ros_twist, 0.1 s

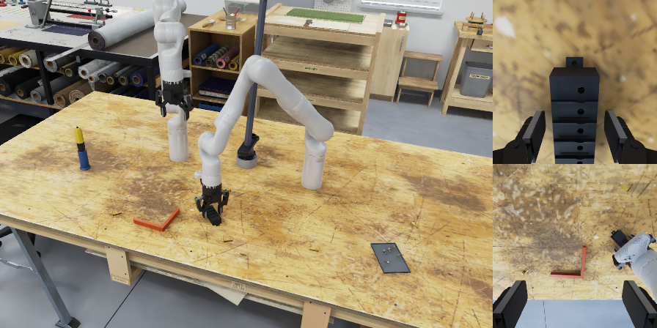R 364 -178 387, 0 0 -100, 0 100 0, 85. L 440 0 30, 0 0 -100, -71 71 0, 56. Camera 1671 512 1078, -81 -25 -53, -31 95 3

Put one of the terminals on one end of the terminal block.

right_twist: {linear: {x: 0.004, y: -0.008, z: -0.010}, angular: {x: -0.01, y: 0.00, z: -0.09}}
right_gripper: {position: 0.045}
left_twist: {linear: {x: 0.000, y: 0.000, z: 0.000}, angular: {x: 0.00, y: 0.00, z: 0.00}}
left_gripper: {position: 0.056}
